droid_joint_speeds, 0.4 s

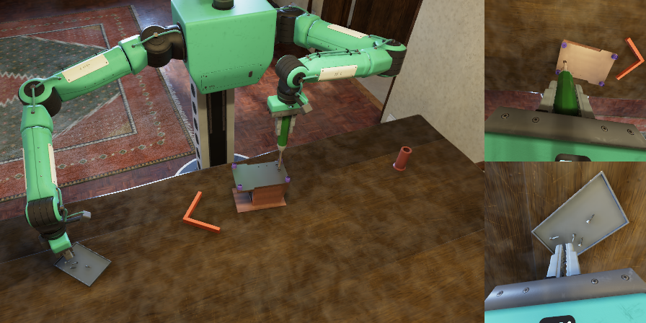R joints 60 76 -79 74 -92 71 75, 521 -671 42, -1 0 -100, 98 22 0, 6. L joints 95 26 -82 111 98 -98 -100, 488 44 307, 0 0 -100, -9 -100 0, 29. Torso joints 627. Camera 1303 -425 1096, -65 27 -71, 36 93 2

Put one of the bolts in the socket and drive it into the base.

[0.00, 0.00, 0.00, 0.00, 0.00, 0.00, 0.00, 0.93, -0.04, 0.02, -0.02, 0.02, -0.04, 0.02, -0.01, 0.99, 0.000]
